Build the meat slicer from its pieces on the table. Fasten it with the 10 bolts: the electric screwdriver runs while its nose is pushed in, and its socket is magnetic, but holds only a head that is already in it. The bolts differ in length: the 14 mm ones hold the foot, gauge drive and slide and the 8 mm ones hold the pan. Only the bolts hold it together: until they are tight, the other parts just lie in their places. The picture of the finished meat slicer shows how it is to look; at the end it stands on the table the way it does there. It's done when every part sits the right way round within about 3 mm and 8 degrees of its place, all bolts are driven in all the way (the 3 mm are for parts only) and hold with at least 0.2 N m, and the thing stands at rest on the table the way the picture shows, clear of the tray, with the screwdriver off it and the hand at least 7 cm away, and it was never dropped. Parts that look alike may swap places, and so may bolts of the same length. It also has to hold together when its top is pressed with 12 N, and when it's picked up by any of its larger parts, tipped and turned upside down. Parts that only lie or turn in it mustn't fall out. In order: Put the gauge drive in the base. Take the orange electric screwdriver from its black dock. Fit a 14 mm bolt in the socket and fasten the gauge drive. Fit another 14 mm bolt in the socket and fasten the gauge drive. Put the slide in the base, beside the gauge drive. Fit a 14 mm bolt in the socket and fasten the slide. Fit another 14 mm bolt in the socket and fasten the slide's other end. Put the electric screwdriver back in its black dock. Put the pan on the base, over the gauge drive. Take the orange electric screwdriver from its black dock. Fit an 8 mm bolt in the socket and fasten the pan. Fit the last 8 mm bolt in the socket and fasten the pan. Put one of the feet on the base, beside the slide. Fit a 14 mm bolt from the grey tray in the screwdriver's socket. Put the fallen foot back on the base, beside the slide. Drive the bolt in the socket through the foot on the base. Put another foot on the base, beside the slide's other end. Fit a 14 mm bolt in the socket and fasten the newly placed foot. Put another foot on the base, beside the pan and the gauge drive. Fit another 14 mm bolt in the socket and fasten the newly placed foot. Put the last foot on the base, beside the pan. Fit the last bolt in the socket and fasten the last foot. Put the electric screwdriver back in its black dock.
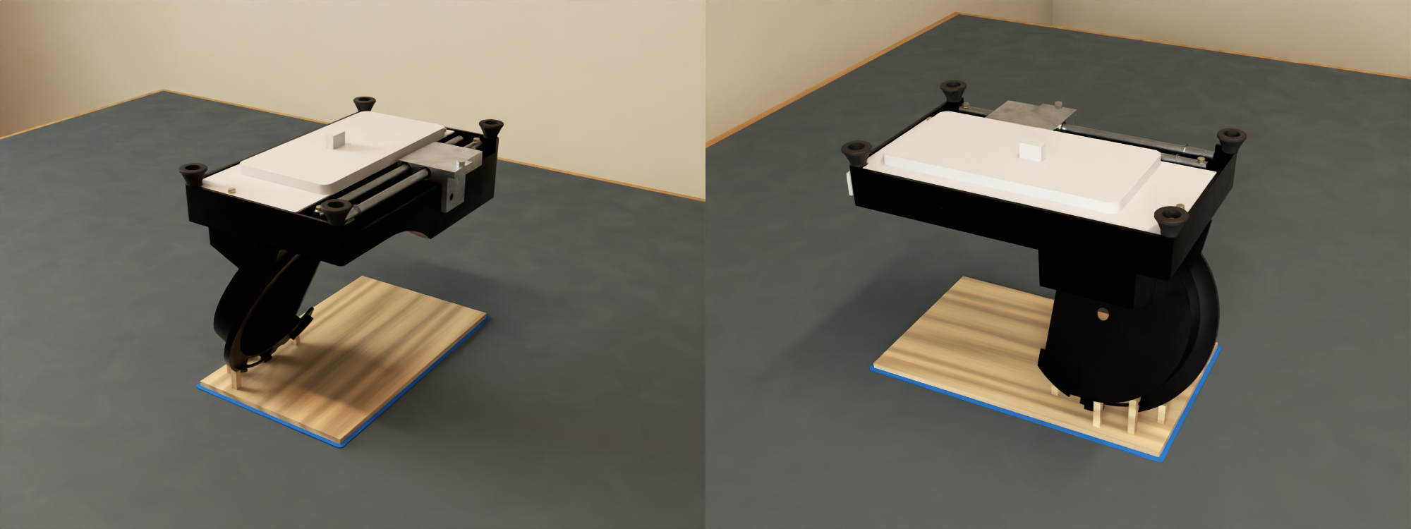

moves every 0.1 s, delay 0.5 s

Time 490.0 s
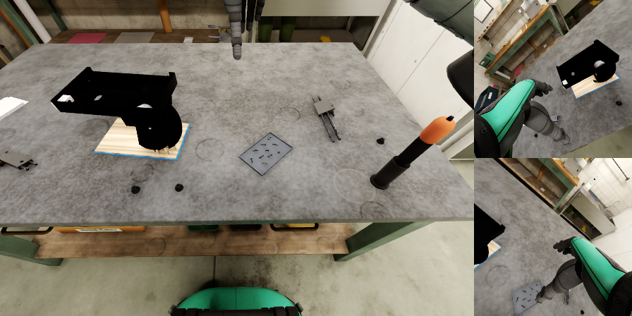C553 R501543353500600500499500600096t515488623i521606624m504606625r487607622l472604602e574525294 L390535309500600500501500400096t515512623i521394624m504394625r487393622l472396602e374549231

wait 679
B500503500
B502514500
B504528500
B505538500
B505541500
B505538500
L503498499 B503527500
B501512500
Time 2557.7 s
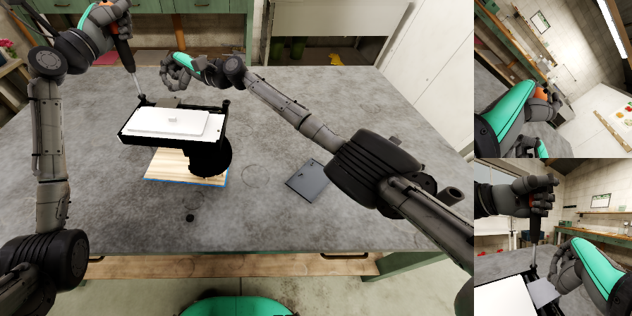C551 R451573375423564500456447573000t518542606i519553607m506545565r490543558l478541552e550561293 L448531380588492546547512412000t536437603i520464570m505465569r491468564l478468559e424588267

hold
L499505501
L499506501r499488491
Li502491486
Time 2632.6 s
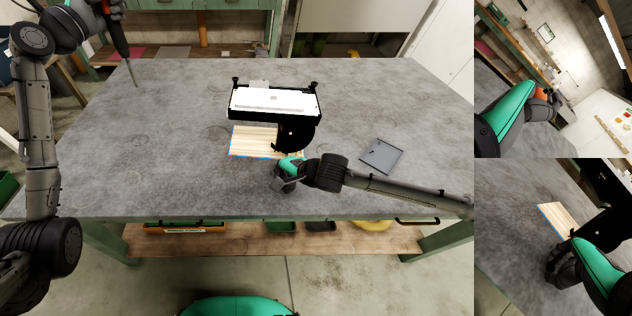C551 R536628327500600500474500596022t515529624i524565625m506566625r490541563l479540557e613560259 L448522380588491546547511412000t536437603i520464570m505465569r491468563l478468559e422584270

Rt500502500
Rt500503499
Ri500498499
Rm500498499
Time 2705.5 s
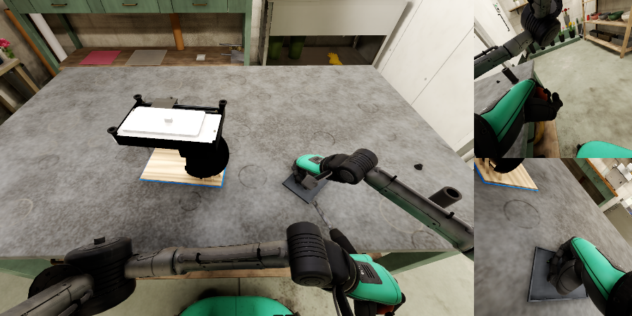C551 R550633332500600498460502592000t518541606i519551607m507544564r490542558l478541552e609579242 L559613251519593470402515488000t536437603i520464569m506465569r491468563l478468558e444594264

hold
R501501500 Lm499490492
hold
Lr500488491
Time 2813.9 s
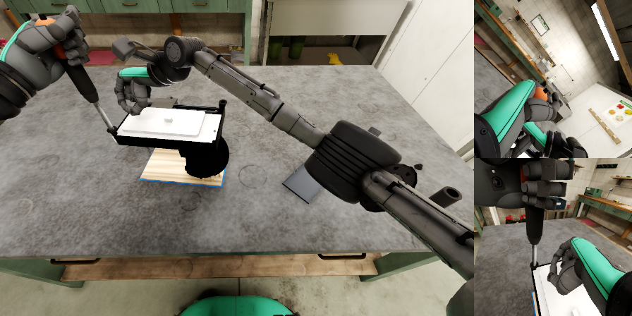C551 R435574345454585474429483568000t517541606i519552607m507545564r490542557l478541552e541557293 L441529343588490546547512412000t536436603i520463569m505465569r490467563l478468559e383572228

hold
Lr500488493
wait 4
L500499500
L500497500
L500496500r500487493
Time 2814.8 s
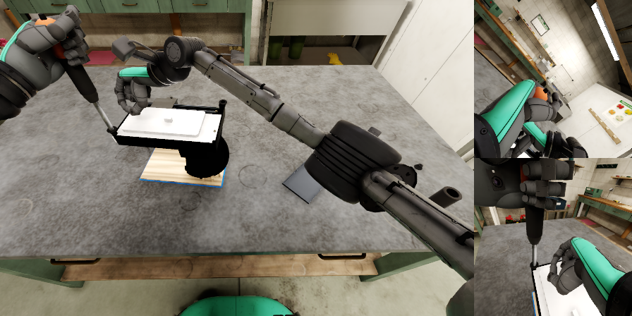C551 R435574345454585474429483568000t517541606i519552607m507545564r490542557l478541552e541557293 L441529343588490546547512412000t536436603i520463569m505465569r491468562l478468559e383572228

L500496499
Lm500491492
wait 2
Li501491485
hold
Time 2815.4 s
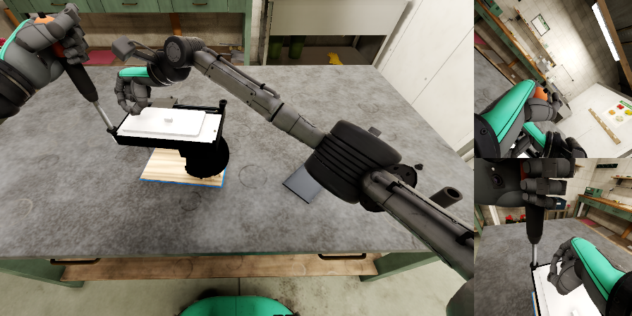C551 R435574345454585474429483568000t517541606i519552607m507545564r490542557l478541552e541557292 L441528343588489546547511412000t536436603i520463569m505465569r491468562l478468559e383572228

L501500499
L501501499
L501502500
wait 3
Lr500487494
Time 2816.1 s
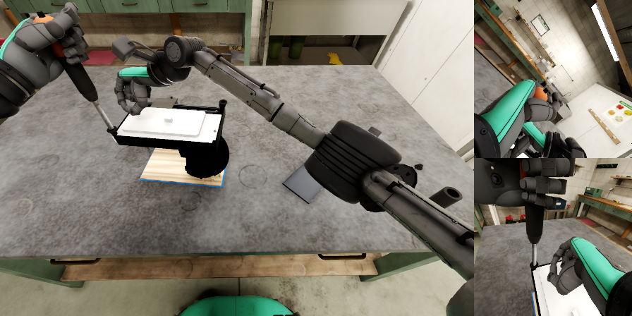C551 R435574345454585474429483568000t517541606i519552607m507545564r490542557l478541552e541557292 L441528343588489546547511412000t536436603i520464569m505465569r491468562l478468559e384573228

hold
hold
hold
Lr500488492
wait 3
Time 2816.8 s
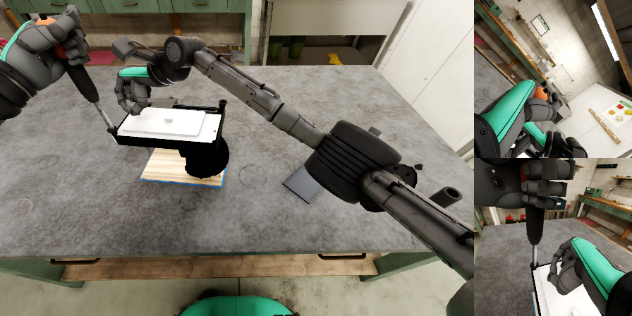C551 R435574345454585474429483568000t517541606i519552607m507545564r490542557l478541552e541557293 L441529343588489546547511412000t536436603i520464569m506465569r491467563l478468559e383573228

hold
hold
hold
hold
Lr500488492
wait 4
Li502491486
hold
hold
Lr500488491
hold
hold
hold
L500498500
L500497500
L501496499r500488493
hold
Li501491486
hold
hold
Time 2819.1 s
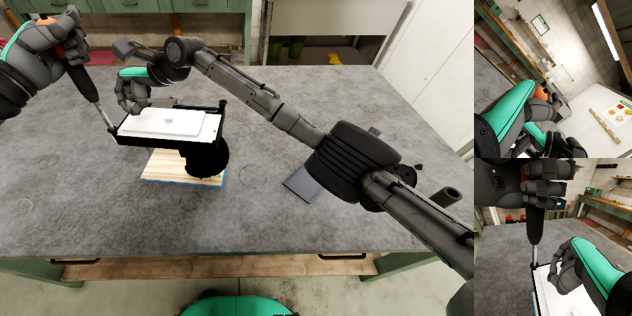C551 R435574345454585474429483568000t517541606i519552607m507545564r490542557l478541552e541557292 L441529344588489546547511412000t536436603i520463569m506465569r491468562l478468559e384573228

hold
L500500499r500487493
L500501499
L501501500
L501501500
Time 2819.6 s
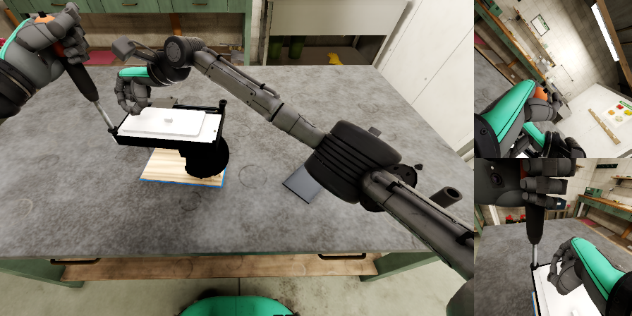C551 R435574345454585474429483568000t517541606i519552607m507545564r490542557l478541552e541557292 L441528343588489546547511412000t536436603i520463569m506465569r491468562l478468559e384573228

hold
hold
L500501500
Ll499493491
hold
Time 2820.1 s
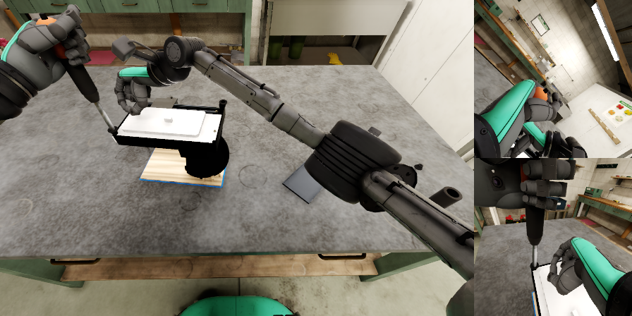C551 R435574345454585474429483568000t517541606i519552607m507545564r490542557l478541552e541557293 L441529343588489546547511412000t536436603i520463569m506465569r491468562l478468559e384573228

Ll500493491
hold
hold
Lr500487494
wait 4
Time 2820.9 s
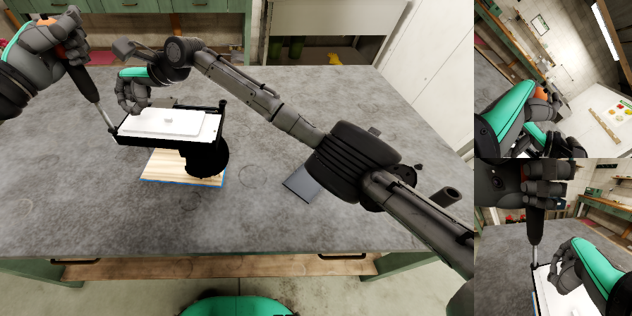C551 R435574345454585474429483568000t517541606i519552607m507545564r490542557l478541552e541557293 L441529343588490546547512412000t536436603i520463569m506465569r491468562l478468559e384573228

Lm500491491r499488492
Li501491485
hold
Lr500488492
Ll501493491
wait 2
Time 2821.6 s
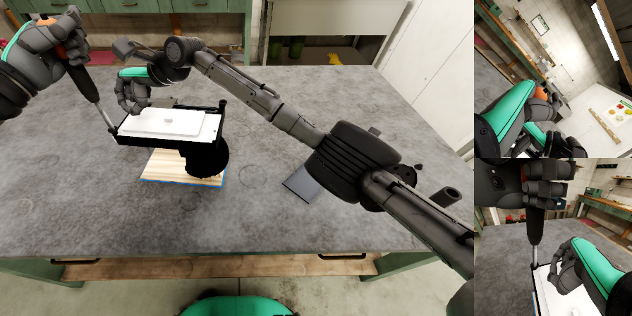C551 R435574345454585474429483568000t517541606i519552607m507545564r490542557l478541552e541557293 L441529343588490546547512412000t536436603i520463569m506465569r491467563l478468559e384573228

hold
Ll500493491
hold
Lm499491492
hold
hold
L500499500
L500497499
L499496499r500488491
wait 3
Lm500491492
hold
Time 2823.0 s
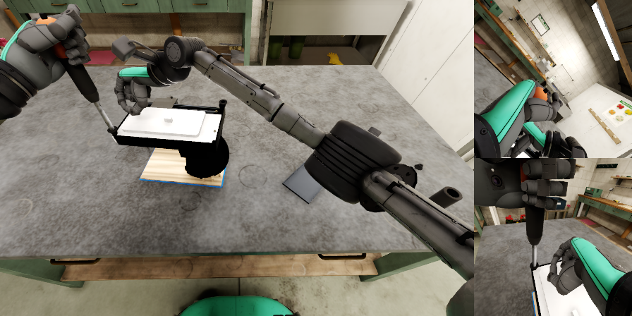C551 R435574345454585474429483568000t517541606i519552607m507545564r490542557l478541552e541557292 L441529343588489546547511412000t536436603i520464569m505465569r491467563l478468559e384573228

L500499499i502491486
L500501499r500487493
L501502499
hold
L500501499
Li501491486
hold
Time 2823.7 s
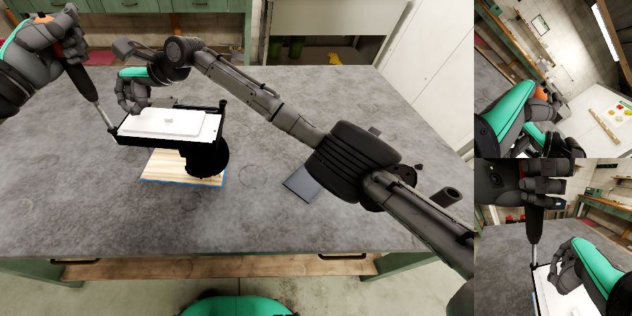C551 R435574345454585474429483568000t517541606i519552607m507545564r490542557l478541552e541557292 L441528343588489546547511412000t536436603i520464569m505465569r491468562l478468559e384573228

hold
Lr500487493
hold
Lm500491492
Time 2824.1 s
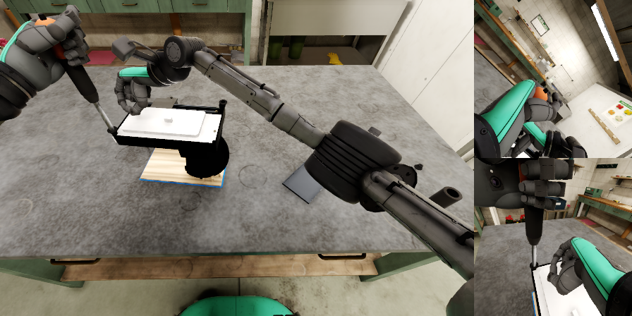C551 R435574345454585474429483568000t517541606i519552607m507545564r490542557l478541552e541557293 L441529343588489546547512412000t536436603i520464569m505465569r491468562l478468559e384573227

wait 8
Lr500487494
hold
hold
hold
Lr500488492
hold
hold
hold
hold
hold
hold
hold
L500500500r500488492
L500498500
L500496500
L500496500
hold
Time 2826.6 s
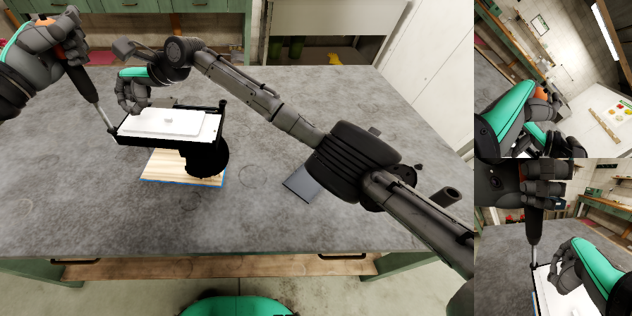C551 R435574345454585474429483568000t517541606i519552607m507545564r490542557l478541552e541557293 L441529343588490546547512412000t536436603i520463569m506465569r491467563l478468559e383573227

L501500500
L501501499
L500501499
L500501499r500488491
hold
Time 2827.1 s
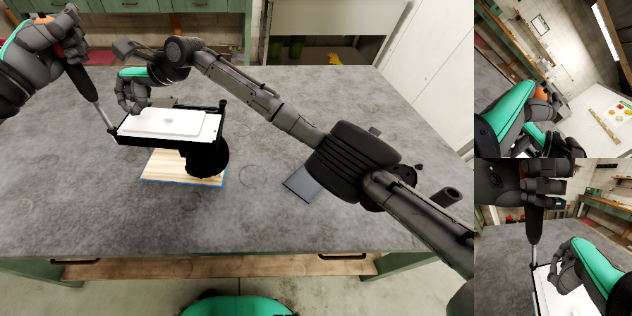C551 R435574345454585474429483568000t517541606i519552607m507545564r490542557l478541552e541557292 L441528343588489546547511412000t536436603i520464569m506465569r491467563l478468559e384573228

hold
hold
L500500500
hold
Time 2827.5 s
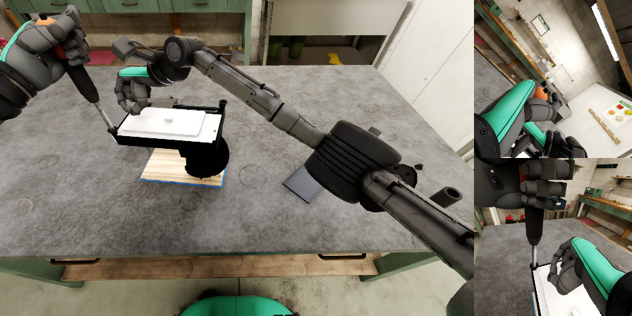C551 R435574345454585474429483568000t517541606i519552607m507545564r490542557l478541552e541557292 L441529343588489546547511412000t536436603i520464569m506465569r491467563l478468559e384573228

Lr500488493
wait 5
Lr500487493
hold
hold
hold
Ll500493492
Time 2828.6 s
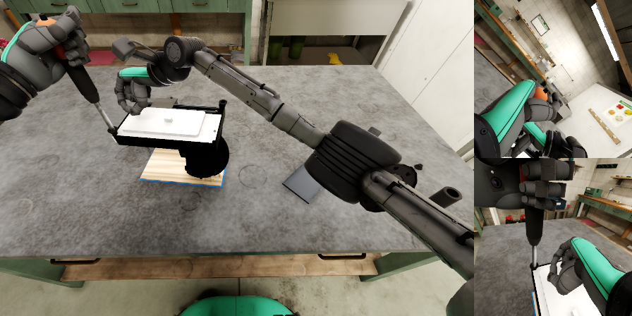C551 R435574345454585474429483568000t517541606i519552607m507545564r490542557l478541552e541557293 L441529343588489546547511412000t536436603i520463569m506465569r491468562l478468559e384573228

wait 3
Ll500493491
hold
hold
Lr499487493
hold
hold
L500501500
L500502500
L500503500
L500504500
Lr500488492
L499503500
L499504500
hold
L500504501
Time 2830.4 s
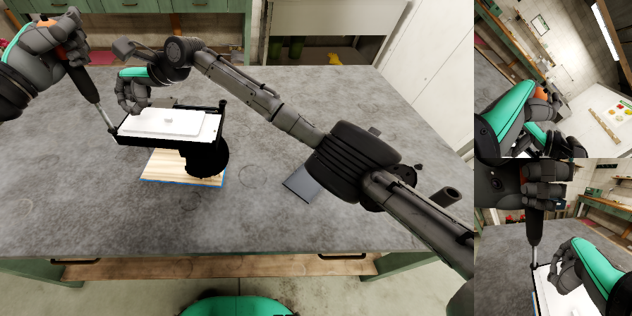C551 R435574345454585474429483568000t517541606i519552607m507545564r490542557l478541552e541557293 L441529343588489546547512412000t536436603i520463569m506465569r490467563l478467559e384573228

hold
L499504501
hold
L499504501
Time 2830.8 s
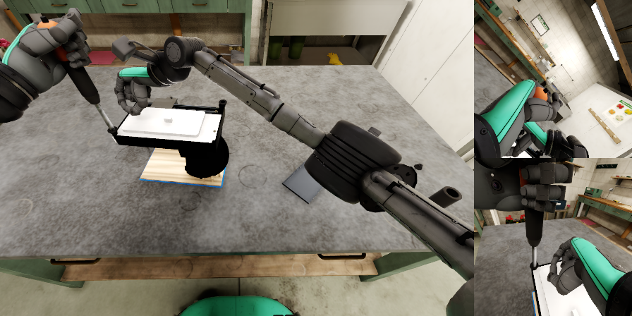C551 R435574345454585474429483568000t517541606i519552607m507545564r490542557l478541552e541557293 L441530343588489546547512412000t536436603i520463569m506465569r491467563l478467559e384573227

hold
L499505500
Lr500488491l500493490
L499504501
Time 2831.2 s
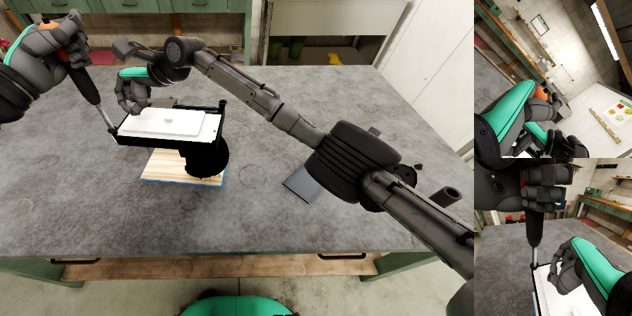C551 R435574345454585474429483568000t517541606i519552607m507545564r490542557l478541552e541557293 L441530343588490546547512412000t536436603i520463569m506465569r491467563l478467559e384573227

hold
hold
hold
L499504501
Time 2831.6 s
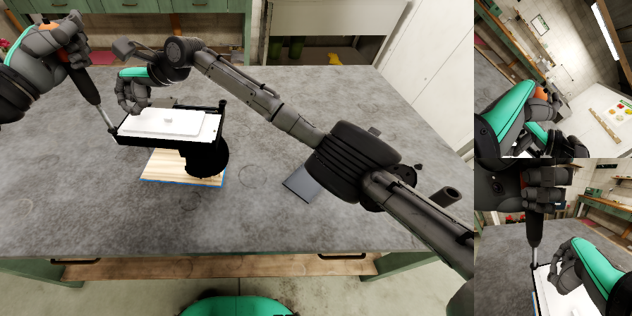C551 R435574345454585474429483568000t517541606i519552607m507545564r490542557l478541552e541557293 L441530343588490546547512412000t536436603i520463569m506465569r491467563l478467559e384573227

L499505501
Lm499491491
hold
Lr500487493l500493491
